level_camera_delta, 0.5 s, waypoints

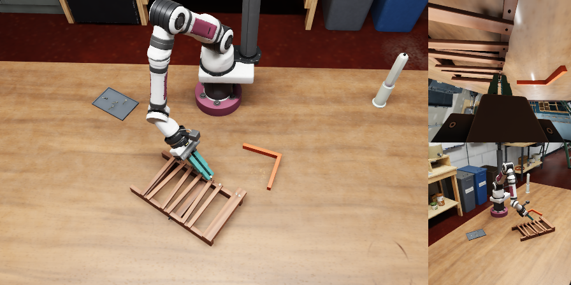R -44 1017 551, 55 74 -39, 57 0 82, 6. Camera 1084, -2 84 55, 100 3 0

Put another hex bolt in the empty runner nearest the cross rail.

R500504500500500500498
